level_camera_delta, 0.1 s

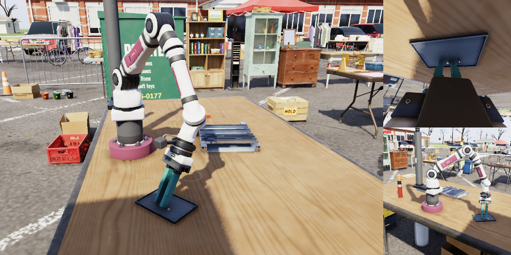R -83 435 672, -37 89 -27, 61 1 -79, 17. Camera 455, 0 32 95, 100 0 0

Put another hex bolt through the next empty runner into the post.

R498499498517500477500
